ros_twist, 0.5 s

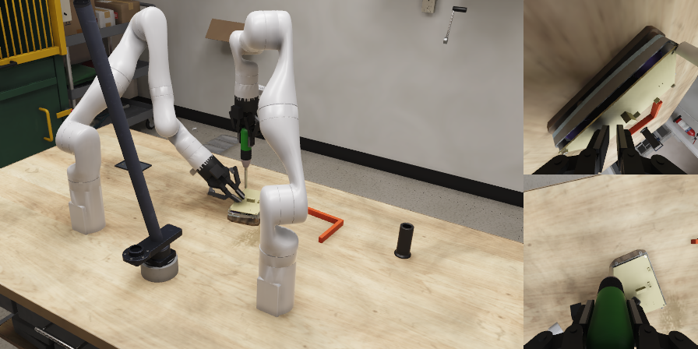R 474 32 221, 3 2 -100, -18 -98 -2, 36. L 378 4 62, 18 -72 -67, 81 -28 52, 13. Camera -912 -861 917, 77 46 -45, 52 -85 2

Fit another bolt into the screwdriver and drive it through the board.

right_twist: {linear: {x: 0.000, y: 0.002, z: -0.023}, angular: {x: 0.00, y: 0.00, z: 0.00}}
right_gripper: {position: 0.026}
left_twist: {linear: {x: 0.000, y: 0.000, z: 0.000}, angular: {x: 0.00, y: 0.00, z: 0.00}}
left_gripper: {position: 0.012}
